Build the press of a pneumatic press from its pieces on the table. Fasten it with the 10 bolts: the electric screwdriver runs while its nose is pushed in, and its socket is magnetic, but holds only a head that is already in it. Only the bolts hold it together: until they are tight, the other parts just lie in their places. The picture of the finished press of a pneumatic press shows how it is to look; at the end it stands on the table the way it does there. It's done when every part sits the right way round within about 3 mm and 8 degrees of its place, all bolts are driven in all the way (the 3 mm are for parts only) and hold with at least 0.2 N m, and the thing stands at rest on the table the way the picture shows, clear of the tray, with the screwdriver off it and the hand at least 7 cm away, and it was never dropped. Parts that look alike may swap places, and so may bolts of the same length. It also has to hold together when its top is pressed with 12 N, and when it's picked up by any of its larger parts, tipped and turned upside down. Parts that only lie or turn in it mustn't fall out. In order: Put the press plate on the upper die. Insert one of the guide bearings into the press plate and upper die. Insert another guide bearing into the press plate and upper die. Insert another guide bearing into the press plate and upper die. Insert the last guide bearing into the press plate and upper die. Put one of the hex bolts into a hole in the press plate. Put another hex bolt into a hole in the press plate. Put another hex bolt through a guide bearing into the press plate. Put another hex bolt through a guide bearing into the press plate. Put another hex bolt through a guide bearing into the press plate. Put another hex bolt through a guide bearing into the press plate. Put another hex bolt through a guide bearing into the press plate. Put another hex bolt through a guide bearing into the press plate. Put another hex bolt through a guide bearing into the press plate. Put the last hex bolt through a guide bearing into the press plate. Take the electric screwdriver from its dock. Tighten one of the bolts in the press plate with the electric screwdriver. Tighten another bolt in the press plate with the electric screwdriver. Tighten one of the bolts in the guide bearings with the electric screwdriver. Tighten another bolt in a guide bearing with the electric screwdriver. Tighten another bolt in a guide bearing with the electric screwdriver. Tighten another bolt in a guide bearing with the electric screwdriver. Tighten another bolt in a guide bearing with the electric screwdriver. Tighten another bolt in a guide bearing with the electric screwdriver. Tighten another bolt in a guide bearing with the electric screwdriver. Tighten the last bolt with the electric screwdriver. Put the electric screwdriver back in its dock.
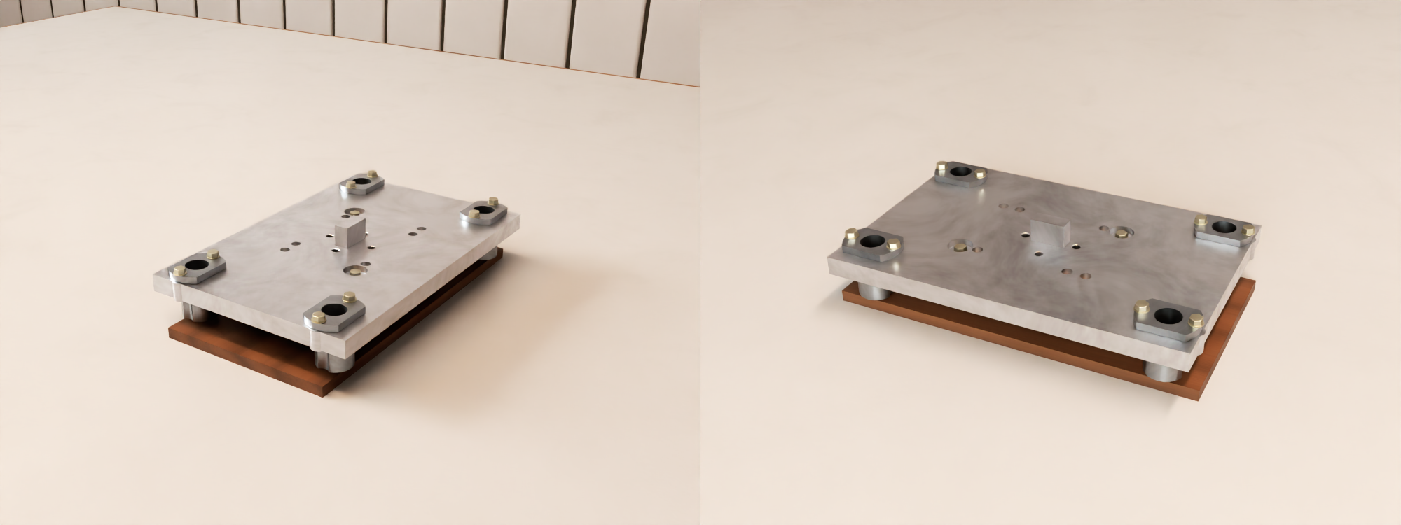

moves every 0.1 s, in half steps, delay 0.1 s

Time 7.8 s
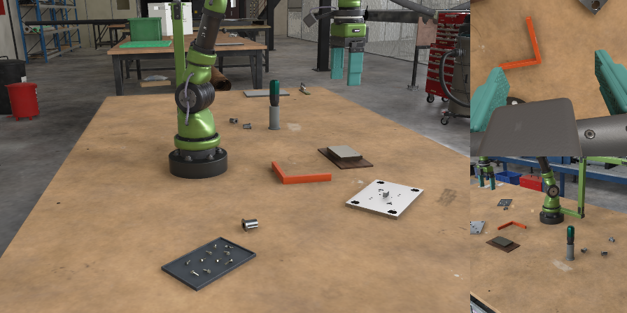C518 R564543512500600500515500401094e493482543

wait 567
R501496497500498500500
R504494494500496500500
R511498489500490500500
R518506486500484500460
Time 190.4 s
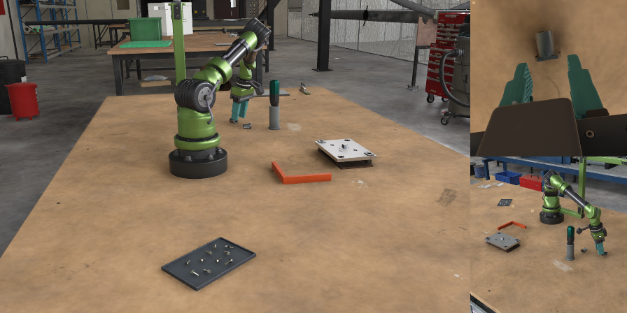C518 R501604683483598512557500582040e516519604

R500512500
R501514502
R501514502500502500500e505512502
R500514500
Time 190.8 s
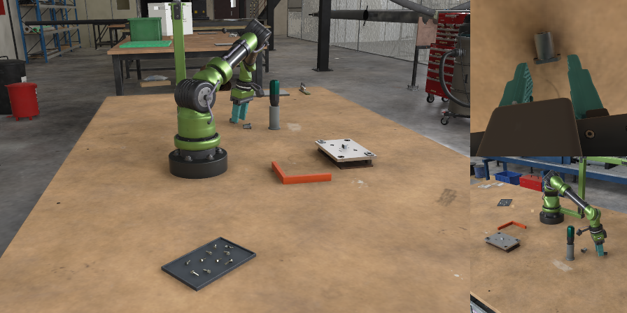C518 R501606683483598512557500582040e516520605

R500510500
R500506500
hold
R500502500
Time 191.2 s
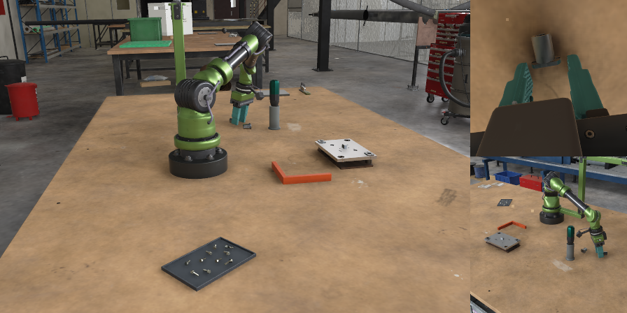C518 R501609683483598512557500582040e517521605

R500502500500500500460
hold
hold
hold
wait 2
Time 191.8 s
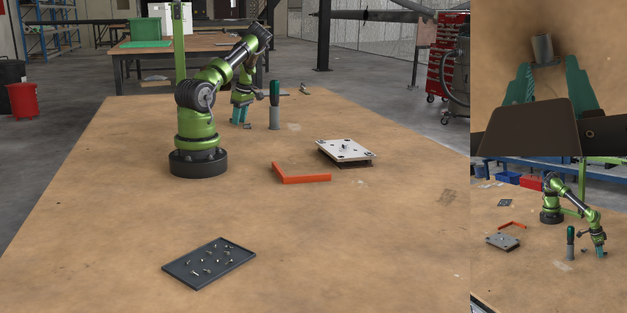C518 R501609683483598512557500582029e517521605

hold
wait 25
R498496501
R500490500
R501478502502500499500
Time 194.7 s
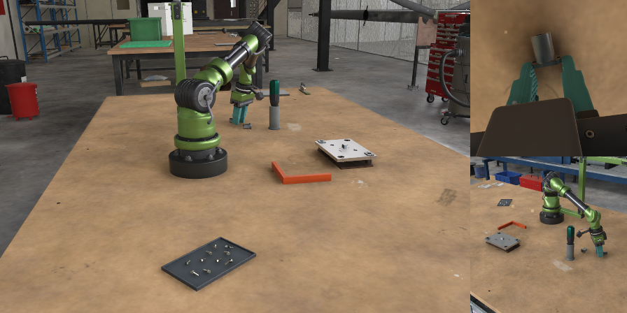C518 R501609683483598512557501582029e517521605

R502466499503498497500
R505456491500496489500
R514450482496494480500
R525448464491496471500
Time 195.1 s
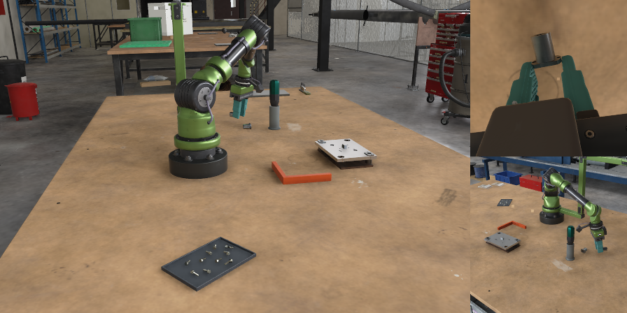C518 R502601682488599512556497583029e515517603

R534450446486496465500
R539458435482498464500
R542470432479502463500
R546476430477506464500
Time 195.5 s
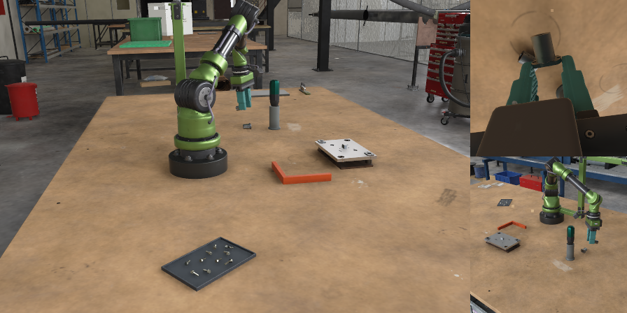C518 R509591670513599501553492585029e507504598

R549476427475508465500
R547480423473508465500
R546484420474510467500
R544488420472512468500e484490498
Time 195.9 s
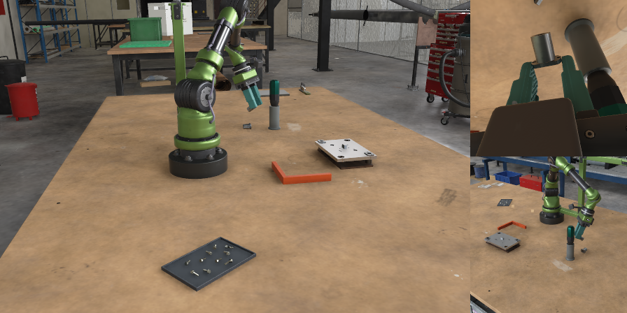C518 R520587654538591483555492583029e499498595

R544490420473514470500
R546496420473516470500
R546500420473516470500
R546504422473516470500
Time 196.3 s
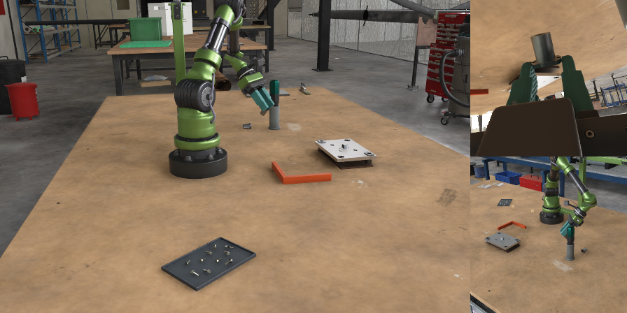C518 R530585637555574462562495578029e496496595

R547506423472516472500
R550508425473518474500
R551514428473520474500
R547522434475518475500
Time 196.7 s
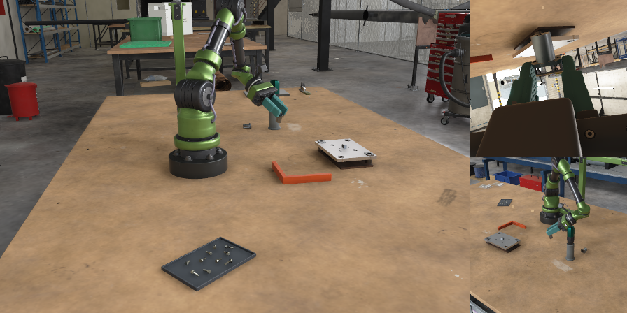C518 R541586620561552441571496570029e496499599

R539526442477516479500
R531528449478514483500
R527528459482512486500
R522528470487508490500
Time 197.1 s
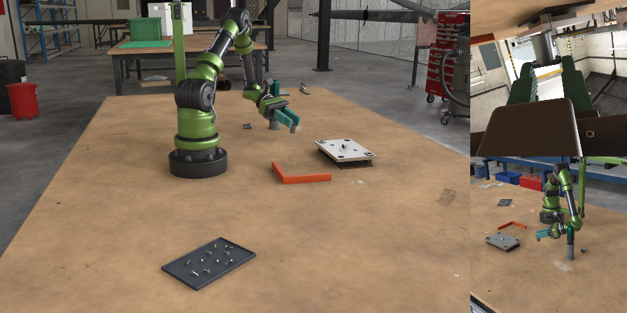C518 R548591609560533427578496563029e500509607

R515526479491506495500e522532513
R508524486493504498500
R502520493496502501500
R501514497
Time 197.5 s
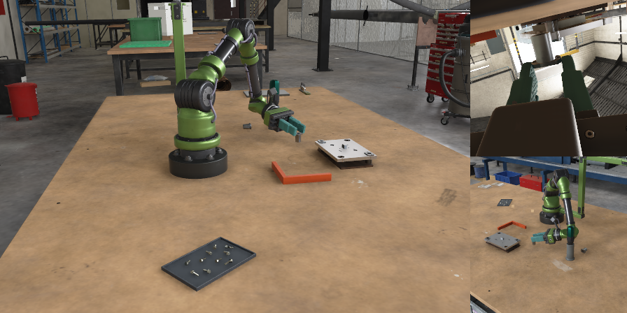C518 R552598603558523422581497559029e504516611

R499510498
R498506501
hold
R500500500
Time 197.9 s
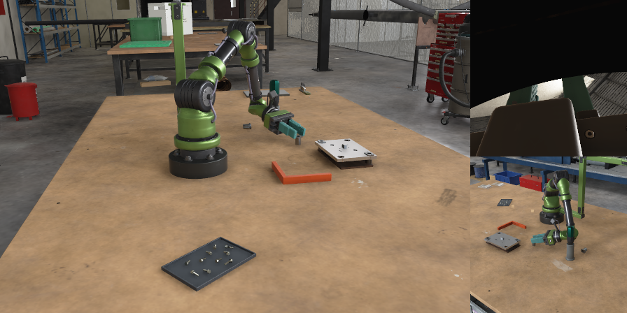C518 R552600603558524422581497559029e505518612

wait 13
R500502500
R500504500
R500506500
hold
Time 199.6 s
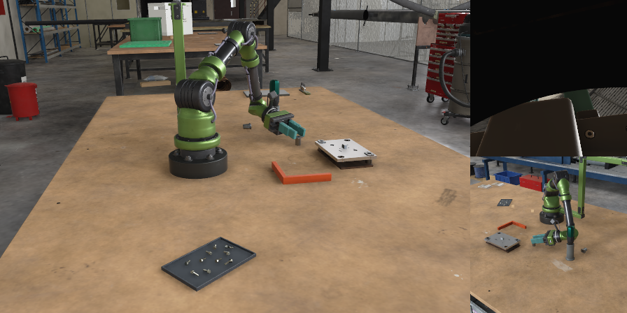C518 R552600603558524422581497559029e505518612

R500504500
hold
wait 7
R500502500501500502515
R500502500501500502511
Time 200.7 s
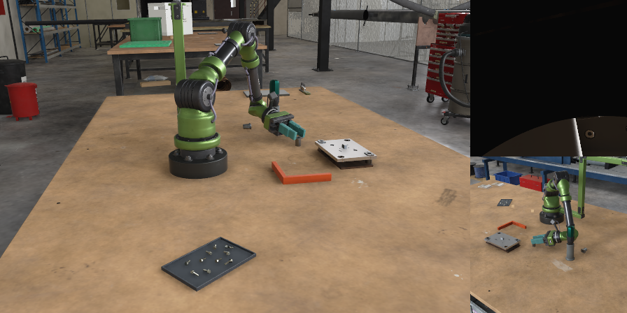C518 R552601603558524422581497559029e505519612

R500502500500500500500
hold
hold
hold
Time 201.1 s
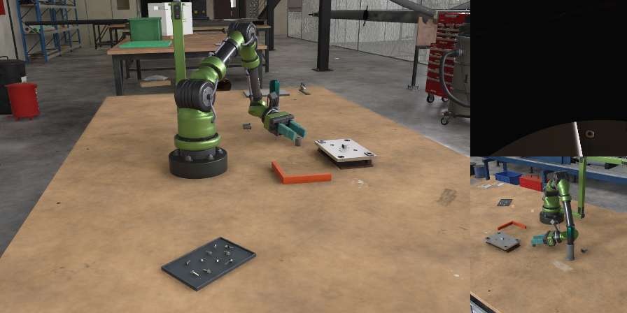C518 R552601603557524422581497559036e505519612

hold
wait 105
R500496500
R500490500
R500482500503502501500
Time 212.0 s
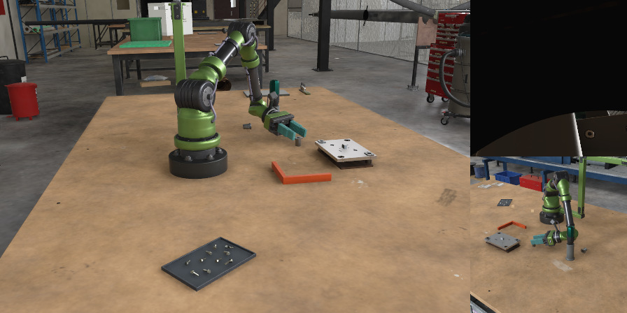C518 R552600603557524422581497559040e505519612

R500478500508502499491
R500482500517504495500
R500490500528508493500
R498496501538510494500
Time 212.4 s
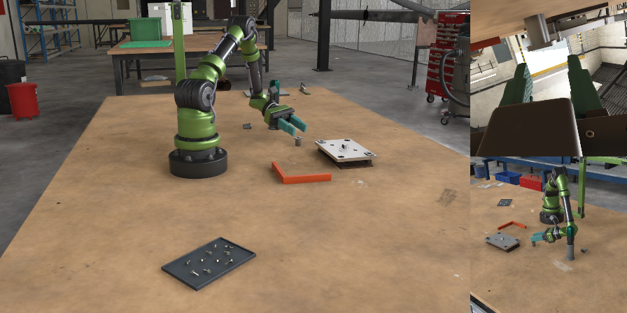C518 R552596603556531423582490556040e505514609

R496498501546514492500
R499498503548518492500
R501500504548522492500
R500500504549524494500
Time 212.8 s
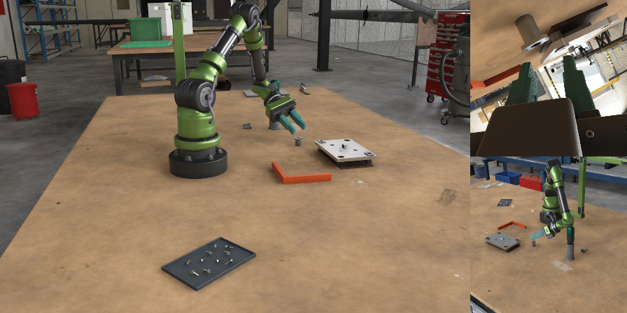C518 R552596603550553431587469539031e507505599

R497498503548524496500
R499500503546526497500
R501502502545530500500
R500502500543532500500
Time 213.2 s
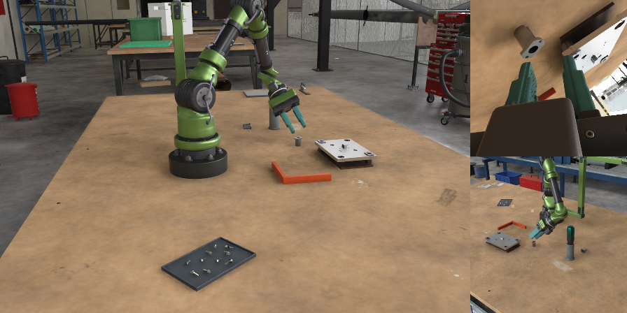C518 R551596604541571443590458512031e508497587

R498500501543532500500
R498502501542534503500e505480447
R500502500541536505500
R500504500538538509500
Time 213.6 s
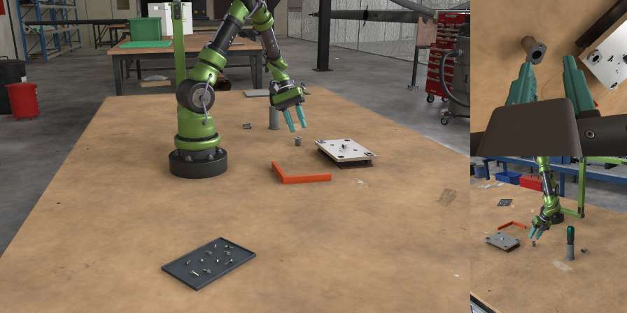C518 R551596604527589463588462471031e509492576

R499506503537538511500
R500506504534536510500
R499506503530532510500
R498506501524528512500
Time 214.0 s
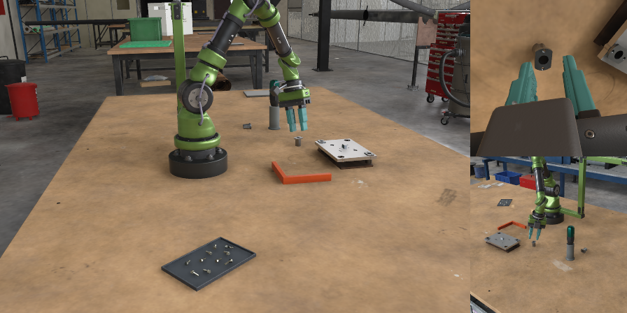C518 R551597605512598483577480440031e510490567

R499508498521526511500
R500508500516522509500
R500508500512516508500
R501508502509510507500
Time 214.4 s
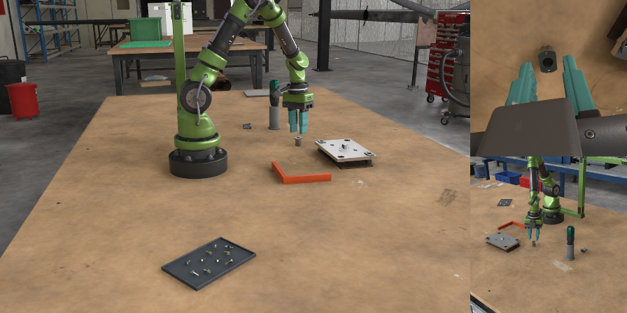C518 R551599605503600496566495425031e511490562

R500512500506508504500
R500510500
R497508499
R498504501
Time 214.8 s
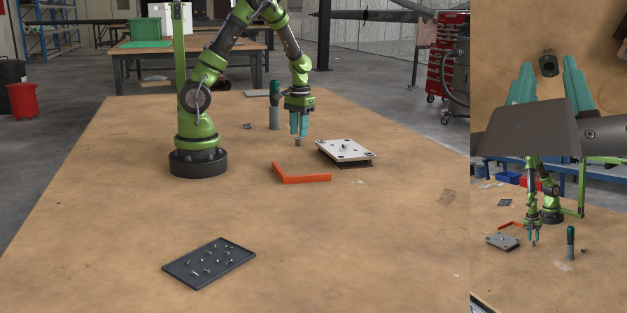C518 R551601605500600500562500422031e513491561

R500502500
hold
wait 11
R500502500
R500504500
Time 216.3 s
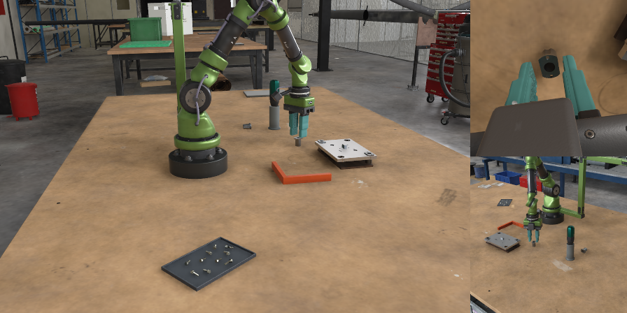C518 R551602605500600500562500422031e514491561

R500506500
R500508500
R502508499
R502506499
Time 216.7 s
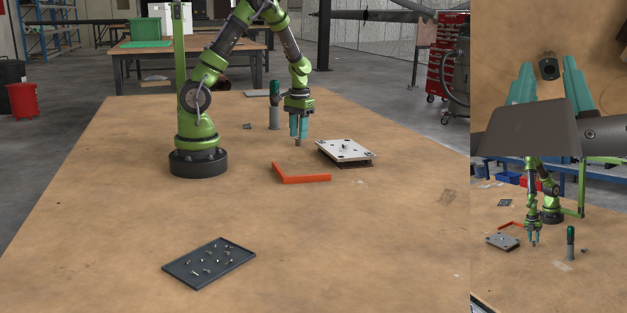C518 R551603605500600500562500422031e514492561

R500504500
R500504500
hold
hold
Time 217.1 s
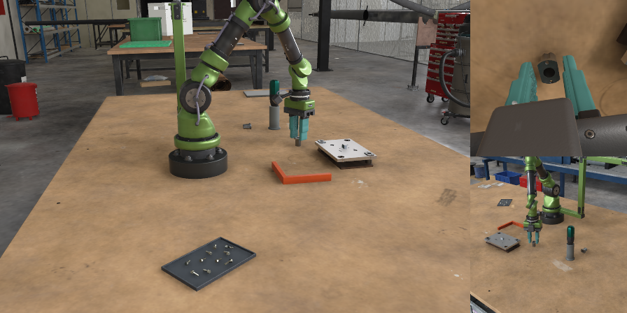C518 R551604604500600500562500422031e515492561

R500500500500500500469
hold
hold
hold
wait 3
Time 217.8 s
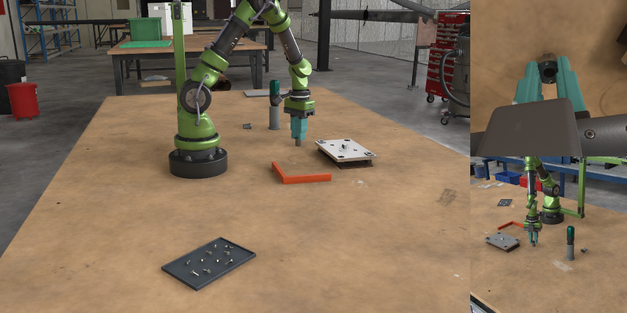C518 R551604604500600500562500422019e515492561

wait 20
R500494500
R500486500
R502476499
R504468494500496500500
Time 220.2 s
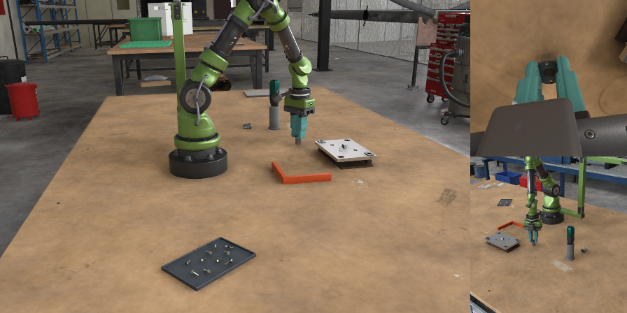C518 R551603604500600500562500422019e514492561

R510462481501488497500
R515460466502480495500
R519464450500472494500
R520470441499466492500
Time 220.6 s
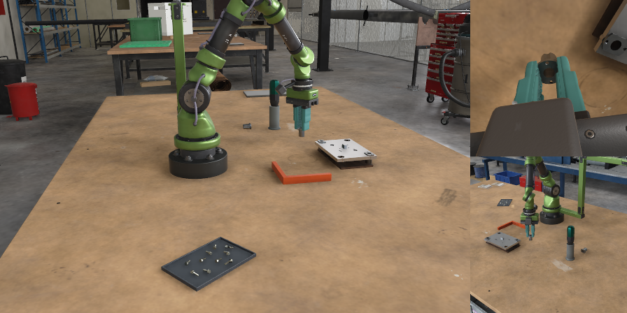C518 R554594599503600501571499429019e509488557

R523476437498464490500
R526482436498462490500
R527488433498462490500
R527490431498462490500
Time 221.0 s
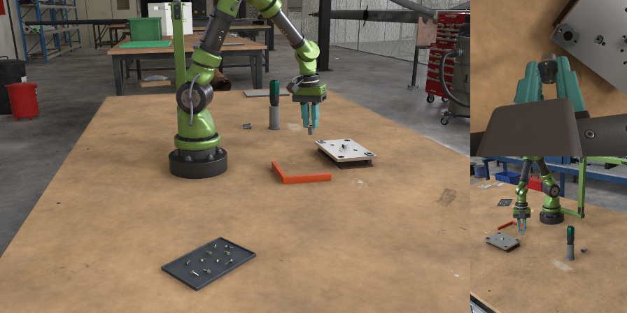C518 R559589585510600502587493452019e502485551

R527492431496462489500
R527492433496462489500
R526496434496462489500
R523502433494464490500
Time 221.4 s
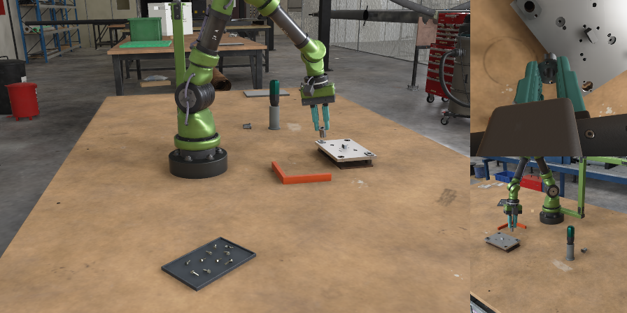C518 R565587570517599504596484478019e498483545

R522506436494466490500
R520508443494468490500
R519510450494472490500e502508467
R517512457494476491500
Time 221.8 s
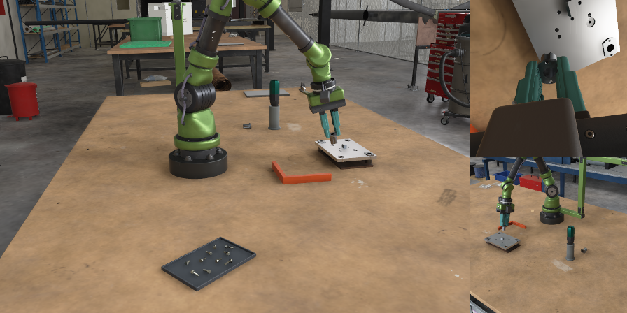C518 R570589557524597505597476504019e497484540

R515514466496480495500
R512514476496486495500
R505516485499492496500
R499518492
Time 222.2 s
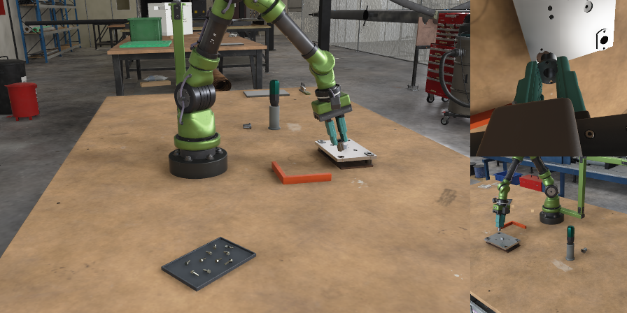C518 R573591551527596505595473517019e499486533

R500514496
R499508498
R500504500
hold
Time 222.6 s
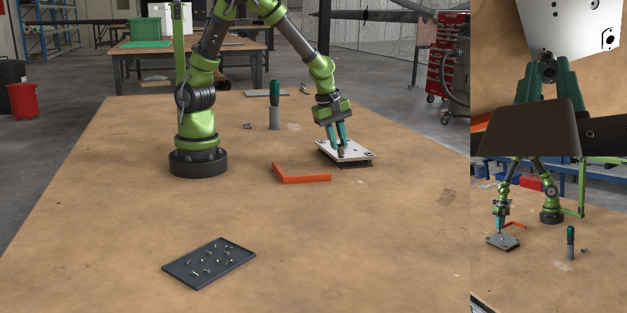C518 R572595549527596505594472518019e501487532

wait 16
R500502500
R503506501
R503508501
R499504498
